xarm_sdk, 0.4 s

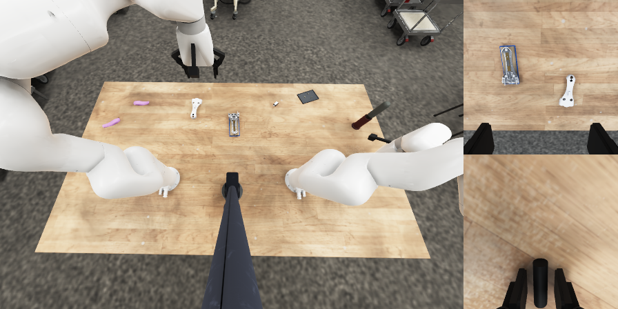R 183 -735 27, 0 0 -100, 58 -82 0, 28. L 374 115 366, 0 0 -100, 0 100 0, 89. Camera -104 1 782, 36 0 -93, 1 -100 0
right.set_servo_cartesian([182.6, -735.3, 26.8, 180.0, -0.1, 35.4])
right.set_gripper_position(270)
left.set_servo_cartesian([374.0, 115.3, 365.8, -179.9, -0.1, -180.0])
left.set_gripper_position(850)

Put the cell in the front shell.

right.set_servo_cartesian([182.6, -735.4, 27.1, 179.9, -0.1, 35.4])
right.set_gripper_position(69)
